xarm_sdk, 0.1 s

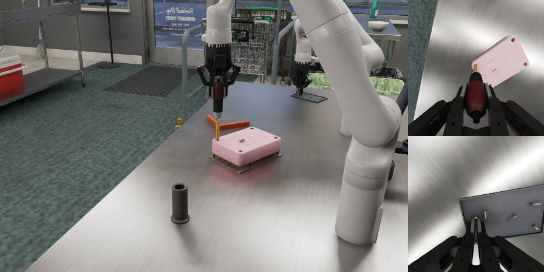R 309 -747 28, 0 0 -100, -80 59 0, 2. L 487 59 234, -1 -2 -100, -92 -39 1, 29. Camera 152 1186 579, 29 -87 -39, -95 -32 0
right.set_servo_cartesian([309.0, -747.1, 28.1, 180.0, -0.2, -126.5])
right.set_gripper_position(17)
left.set_servo_cartesian([487.2, 59.0, 233.8, 179.4, -0.7, -67.2])
left.set_gripper_position(291)

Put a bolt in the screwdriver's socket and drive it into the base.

right.set_servo_cartesian([308.7, -746.8, 27.2, 179.9, -0.2, -126.5])
right.set_gripper_position(0)
left.set_servo_cartesian([487.2, 59.0, 239.8, 179.4, -0.7, -67.2])
left.set_gripper_position(0)
